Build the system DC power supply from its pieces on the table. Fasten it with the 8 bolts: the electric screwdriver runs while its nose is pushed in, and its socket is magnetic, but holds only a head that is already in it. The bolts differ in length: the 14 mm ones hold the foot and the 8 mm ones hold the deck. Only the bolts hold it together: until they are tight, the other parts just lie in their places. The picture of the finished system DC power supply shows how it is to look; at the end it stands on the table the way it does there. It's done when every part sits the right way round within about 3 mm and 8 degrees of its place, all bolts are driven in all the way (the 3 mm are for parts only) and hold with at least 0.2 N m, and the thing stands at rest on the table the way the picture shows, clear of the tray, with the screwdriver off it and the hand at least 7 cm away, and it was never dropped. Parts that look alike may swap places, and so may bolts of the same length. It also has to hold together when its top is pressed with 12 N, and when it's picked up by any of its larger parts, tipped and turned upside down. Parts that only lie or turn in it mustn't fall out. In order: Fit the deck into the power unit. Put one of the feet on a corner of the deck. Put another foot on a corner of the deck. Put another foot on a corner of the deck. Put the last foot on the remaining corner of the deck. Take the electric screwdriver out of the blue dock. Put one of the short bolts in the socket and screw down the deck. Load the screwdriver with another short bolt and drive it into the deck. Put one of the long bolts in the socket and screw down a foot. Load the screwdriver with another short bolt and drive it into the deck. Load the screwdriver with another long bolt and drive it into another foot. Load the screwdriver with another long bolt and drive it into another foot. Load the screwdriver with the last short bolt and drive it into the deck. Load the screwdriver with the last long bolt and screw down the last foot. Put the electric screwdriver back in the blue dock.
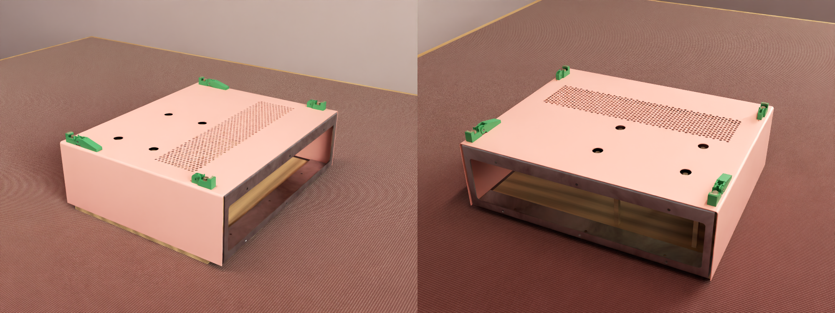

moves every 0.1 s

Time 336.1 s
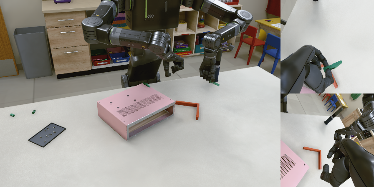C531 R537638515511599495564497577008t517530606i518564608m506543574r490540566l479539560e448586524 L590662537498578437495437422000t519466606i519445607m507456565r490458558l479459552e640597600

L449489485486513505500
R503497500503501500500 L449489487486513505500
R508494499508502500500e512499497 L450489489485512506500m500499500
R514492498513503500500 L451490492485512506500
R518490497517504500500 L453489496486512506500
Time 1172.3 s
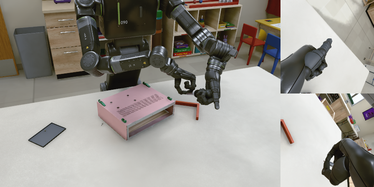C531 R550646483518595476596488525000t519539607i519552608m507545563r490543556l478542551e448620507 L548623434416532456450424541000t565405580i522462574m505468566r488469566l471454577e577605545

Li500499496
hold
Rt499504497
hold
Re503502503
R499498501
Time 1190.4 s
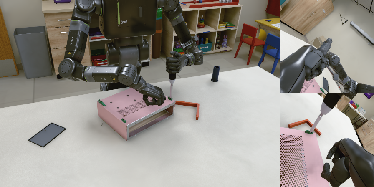C531 R516669496511599505599489505003t517534606i518560608m507543574r490540566l478539559e418634520 L524620519400495496496507600000t565405580i522462574m505469565r489470565l471455576e576641621

L498499502
L497499500
L498500498
hold
L501499499
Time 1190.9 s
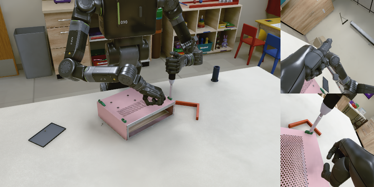C531 R516669496511599505599489505003t517534606i518560608m507543574r490540566l478539559e418634520 L523620519400495496496506600000t565405580i522462574m505469565r489470565l471455576e575641621

L501499501
L501499502
L499500502
L498500501
L497499500
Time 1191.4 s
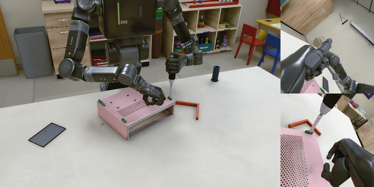C531 R516669496511599505599489505003t517534606i518560608m507543574r490540566l478539559e418634520 L523620519400495496496507600000t565405580i522462574m505469565r489470565l471455576e575641622

L498499498
L500499497
L502499498
L502499501
L501499503
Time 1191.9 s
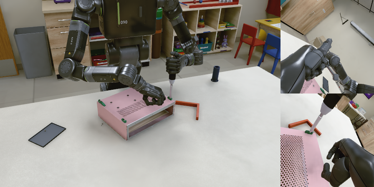C531 R516669496511599505599489505003t517534606i518560608m507543574r490540566l478539559e418634520 L524620519400495496496506600000t565405580i522462574m505469565r489470565l471455576e576641621

L499500503
L497499502
L496499500
L497499498i500499496m500497495
L500499497
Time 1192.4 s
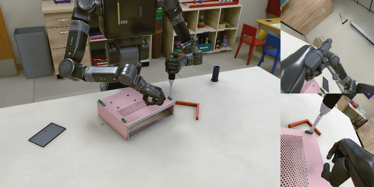C531 R516669496511599505599489505003t517534606i518560608m507543574r490540566l478539559e418634520 L523620519400495497496507600000t565405580i522462573m505469565r489470565l471455576e575641621

L502499497
L501499500r500498496
L500500502
hold
hold
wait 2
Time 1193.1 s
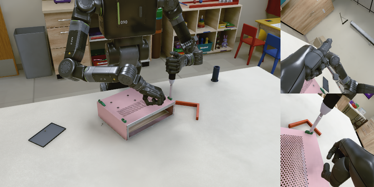C531 R516669496511599505599489505003t517534606i518560608m507543574r490540566l478539559e418634520 L523620519400495496496507600000t565405580i522462573m505469565r489470565l471455576e575641621

Le483509499
hold
hold
hold
hold
L500499500
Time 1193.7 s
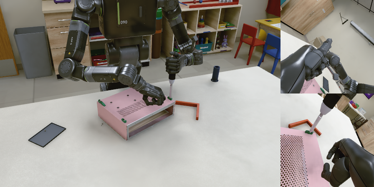C531 R516669496511599505599489505003t517534606i518560608m507543574r490540566l478539559e418634520 L523620519400495496496507600000t565405580i522462573m505469565r489470565l471455576e571643621

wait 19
L499500500
L499501500
L499502500
L499503500
hold
L499502500
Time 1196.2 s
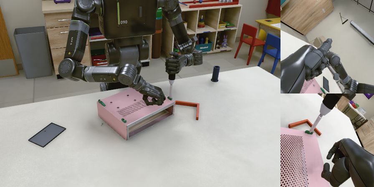C531 R516669496511599505599489505003t517534606i518560608m507543574r490540566l478539559e418634520 L523621519400495496496507600000t565405580i522462573m505469565r489470565l471455576e571643621

L499502500
L500503500
hold
hold
hold
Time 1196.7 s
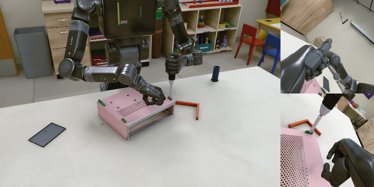C531 R516669496511599505599489505003t517534606i518560608m507543574r490540566l478539559e418634520 L523621519400496497496507600000t565405580i522462573m505469565r489470565l471455576e571643621

L500503500
hold
hold
hold
hold
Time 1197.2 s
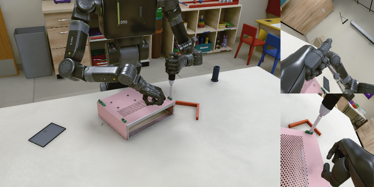C531 R516669496511599505599489505003t517534606i518560608m507543574r490540566l478539559e418634520 L523621519400496496496507600000t565405580i522462573m505469565r489470565l471455576e571644621

hold
hold
hold
L500502499e493503500
L500503499
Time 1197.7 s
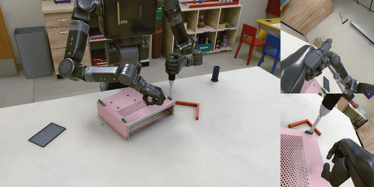C531 R516668496511599505599489505003t517534606i518560608m507543574r490540566l478539559e418634520 L523621519400496497496507600000t565405580i522462573m505469565r489470565l471455576e570644621

hold
hold
L500502500
L500503500
hold
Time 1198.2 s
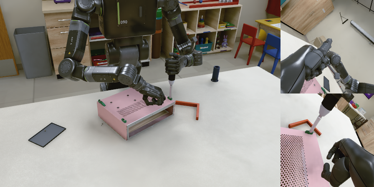C531 R516669496511599505599489505003t517534606i518560608m507543574r490540566l478539559e418634520 L523622519400496496496507600000t565405580i522462573m505469565r489470565l471455576e569644621

hold
hold
hold
L500503499
hold
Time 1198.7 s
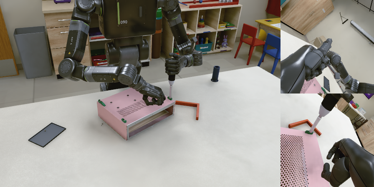C531 R516668496511599505599489505003t517534606i518560608m507543574r490540566l478539559e418634520 L523622519400496496496507600000t565405580i522462573m505469565r489470565l471455576e569644621

hold
L500503500
hold
hold
hold
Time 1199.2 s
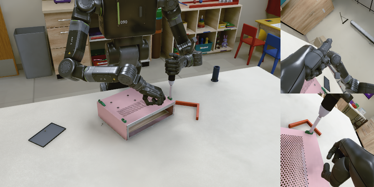C531 R516668496511599505599489505003t517534606i518560608m507543574r490540566l478539559e418634520 L523622519400496496496507600000t565405580i522462573m505469565r489470565l471455576e569644621

hold
L500503499
hold
hold
L500503500
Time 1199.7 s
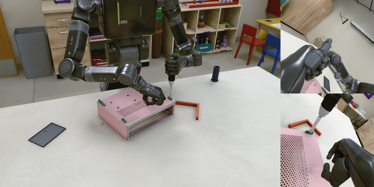C531 R516668496511599505599489505003t517534606i518560608m507543574r490540566l478539559e418634520 L523622519400496496496507600000t565405580i522462573m505469565r489470565l471455576e569644621

hold
hold
hold
L500503499
hold
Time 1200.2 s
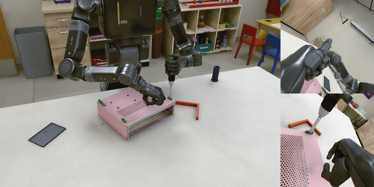C531 R516668496511599505599489505003t517534606i518560608m507543574r490540566l478539559e418634520 L523623519400496496496507600000t565405580i522462573m505469565r489470565l471455576e569644621

hold
L500503500
hold
L500503500l500501498
hold
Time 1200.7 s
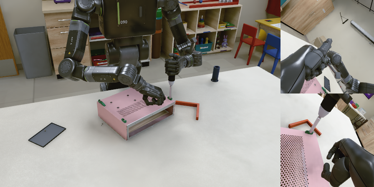C531 R516668496511599505599489505003t517534606i518560608m507543574r490540566l478539559e418634520 L523623519400496496496507600000t565405580i522462573m505469565r489470565l471455576e569644621

hold
hold
hold
hold
hold
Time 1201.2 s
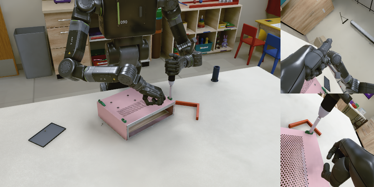C531 R516668496511599505599489505003t517534606i518560608m507543574r490540566l478539559e418634520 L523623519400496496496507600000t565405580i522462573m505469565r489470565l471455576e569644621

hold
Le490505500
hold
hold
hold
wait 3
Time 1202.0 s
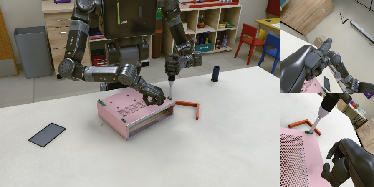C531 R516668496511599505599489505003t517534606i518560608m507543574r490540566l478539559e418634520 L523623519400496496496507600000t565405580i522462573m505469565r489470565l471455576e567645621

L500504499
hold
hold
hold
hold
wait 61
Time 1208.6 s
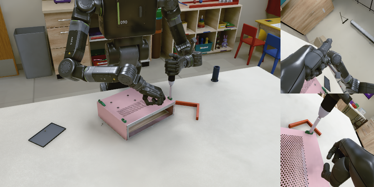C531 R516668496511599505599489505003t517534606i518560608m507543574r490540566l478539559e418634520 L522623519400496497496507600000t565405580i522462573m505469565r489470565l471455576e567645621

hold
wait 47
R499500499 L501503500
R489500497500498502500 L501499500
R477500495499496505500 L501493500
R462499492499494507500 L501487499
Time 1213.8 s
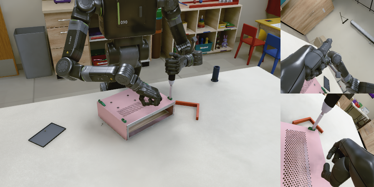C531 R510669495507600504599493508003t517534606i518560608m507543574r490540566l478539559e415632519 L523622519400496497496506600000t565405580i522462573m505469565r489470565l471455576e568645621

R453499490499492509500 L500481499
R447497489500491509500 L499477500m500497495
R448496489500491509500 L498480501
R448496490501491508500 L499487501
R448497492502490507500 Li500499496
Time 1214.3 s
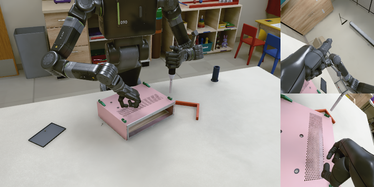C531 R483667489492600504597507524003t517534606i518560608m507543574r490540566l478539559e400624516 L523613519400495497496506600000t565405580i522462573m505469565r489470565l471455576e571644619

R447497493502491506500 L500498501500500500500
R447497494502491506500
R446499494502492505500
R445501494503492504500 L500499500
R445503495503492503500
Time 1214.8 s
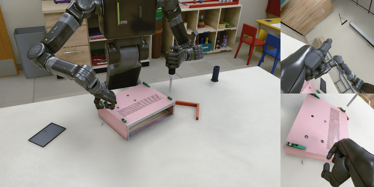C531 R455667485483598505591514538003t517534606i518560608m507543574r490540566l478539559e386615519 L523613519400494497496506600000t565405580i522462573m505469565r489470565l471455576e571644619

R445505497503492502500
R445506498502492501500
R444508499502493501500
R445509499502493500500
R447510499502494499500
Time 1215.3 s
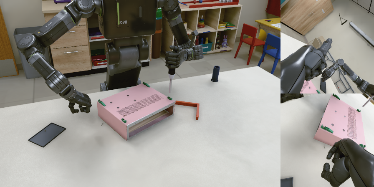C531 R426671484482598507585512551003t517534606i518560608m507543574r490540566l478539559e374608525 L523613519400494497496506600000t565405580i522462573m505469565r489470565l471455576e571644619

R448511499502494498500
R447513500501494498500
R446516501501494497500
R447517502500494496500
R448518502499495496500
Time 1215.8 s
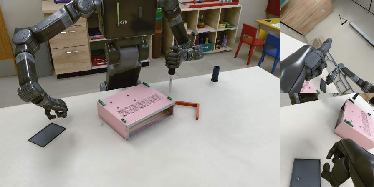C531 R399679484487599506580506559003t517534606i518560608m507543574r490540566l478539559e367603530 L522613519400494497496506600000t565405580i522462573m505469565r489470565l471455576e571644619

R452517502498495496500
R460514501498496496500
R471509501498497497500
R484504501
hold
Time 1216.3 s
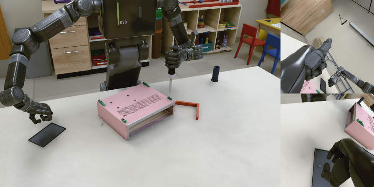C531 R383685484493600503578504563003t517534606i518560608m507543574r490540566l478539559e366603532 L522613519400494497496506600000t565405580i522462573m505469565r489470565l471455576e571644619

R500499500
R501499500500500500500
hold
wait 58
R501506500
R502517500
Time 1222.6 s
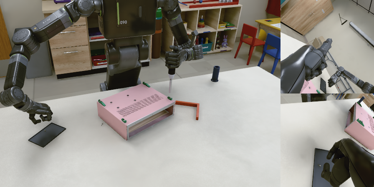C531 R383685484493600503578504563003t517534606i518560608m507543574r490540566l478539559e366604532 L522613519400494497496506600000t565405580i522462573m505469565r489470565l471455576e571644619

R502525500500501501500
R503528500
R502525500
R501518501500500500500
R500509500
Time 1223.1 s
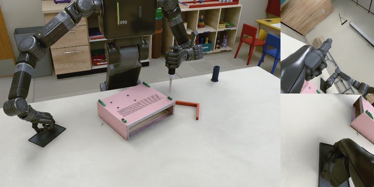C531 R384698484492600504578504562003t517534606i518560608m507543574r490540566l478539559e373612530 L522613519400494497496506600000t565405580i522462573m505469565r489470565l471455576e571644619

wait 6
R501500501
hold
hold
R500500500t500504500i500497500
Rt500505500i500495500
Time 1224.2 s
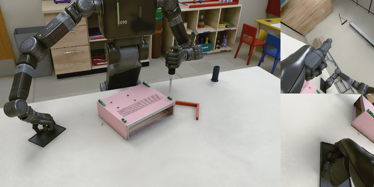C531 R384699484492600504578504562000t517536606i518559607m507543574r490540566l478539559e373612530 L522613519400494497496506600000t565405580i522462573m505469565r489470565l471455576e571644619

hold
Ri500496500
Ri500496500
Rt500501500i500496500
Rt500503500
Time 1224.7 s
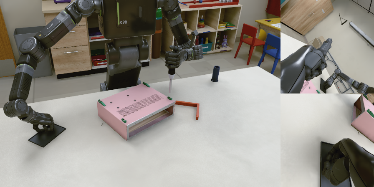C531 R384699484492600504578504562000t518539606i519553607m507543574r490540566l478539559e373612530 L522613519400494497496506600000t565405580i522462573m505469565r489470565l471455576e571644619

Rt500499500i500500501
Rt500501499i500499499m500500499r500500499
Rt500502498i500498498m500500497r500500497l501500498
Ri500497499
R501500500m500500497r500500497l501500497
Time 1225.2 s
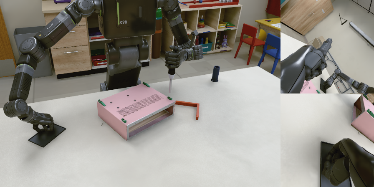C531 R384699484492600504578504562000t517539605i519552607m507543571r490540563l479539557e373612530 L522613519400494497496506600000t565405580i522462573m505469565r489470565l471455576e571644619

Rm500500497r500500497
Rm500500497l500500498e504510505
Rm500500497r500501498l500501498
R500501501502501497500t500502499i500499499
R500502500504501495500t500502500
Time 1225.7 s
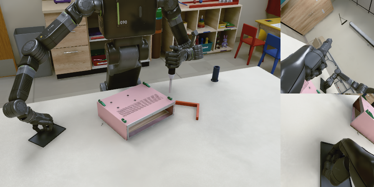C531 R384699484495600505579501562000t517539606i519552607m507544567r490541560l479540554e375615530 L522613519400494497496506600000t565405580i522462573m505469565r489470565l471455576e571644619

Rm499500501
Rt500501500i500499500r500500501l500500501
Ri500499500m500500502
Rr500500502l500499502
R501497501m500500502
R502493501499499499500
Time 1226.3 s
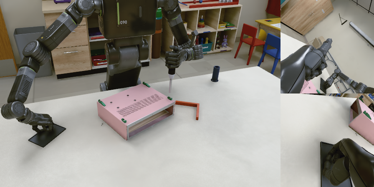C531 R384699484497600507579498561000t517539606i519552607m507543569r490541562l479540556e377616529 L522613519400494497496506600000t565405580i522462573m505469565r489470565l471455576e571644619

R501488501497500498500
R500486500495500497500
R500490500495500498500
hold
hold
